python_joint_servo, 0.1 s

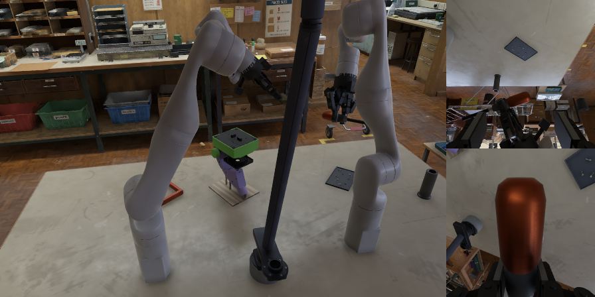R joints 11 23 35 88 -15 106 38, 350 -351 322, -48 26 -84, 11 -93 -35, 29. L joints -100 -31 -101 84 -73 88 -92, 400 -120 415, 0 -68 -73, 100 0 0, 70. Camera -644 199 813, 86 -11 -50, -14 -99 -3
right.servo_j([0.194, 0.399, 0.619, 1.539, -0.261, 1.854, 0.656])
right.gripper.move(0.029)
left.servo_j([-1.747, -0.537, -1.763, 1.461, -1.277, 1.537, -1.600])
left.gripper.move(0.070)

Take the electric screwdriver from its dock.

right.servo_j([0.147, 0.369, 0.563, 1.565, -0.354, 1.832, 0.833])
right.gripper.move(0.000)
